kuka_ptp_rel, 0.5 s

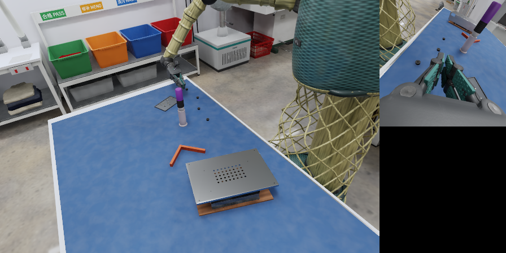R joints 99 31 11 67 27 -86 26, 732 -334 94, -36 85 -39, 91 41 6, 6. Torso joints 743. Base. Camera 724 1043 831, -1 -79 -61, -99 8 -9

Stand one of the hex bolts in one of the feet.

PTP_REL {A1 -4.27, A2 -0.51, A3 1.02, A4 -3.15, A5 1.97, A6 -1.97, A7 2.28}
GRIP(0.0)
